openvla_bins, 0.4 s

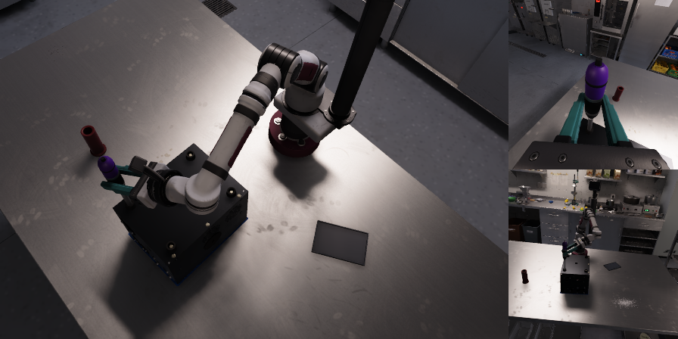R -293 17 837, -83 -11 54, 39 -80 45, 30. Camera 1078, 4 -48 -88

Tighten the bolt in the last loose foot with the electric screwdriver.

128 126 126 128 128 128 0
